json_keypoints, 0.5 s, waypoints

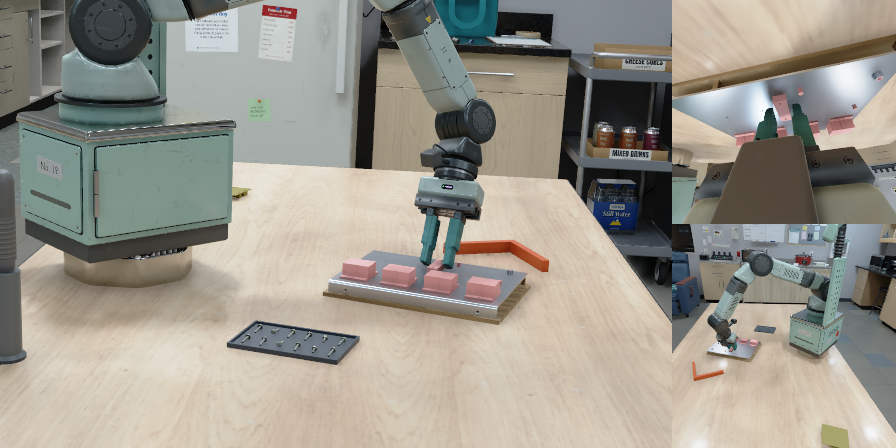R 326 347 42, 22 -44 -87, 90 43 1, 25. Camera 1439 -890 502, -71 66 -24, 67 74 4
{"arm": {"points": [299.9, 399.0, 147.3, 305.6, 337.0, 42.2, 346.2, 356.2, 42.7]}}

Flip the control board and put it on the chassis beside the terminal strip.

{"arm": {"points": [290.5, 405.9, 170.9, 295.3, 342.8, 66.5, 336.4, 360.9, 67.1]}}
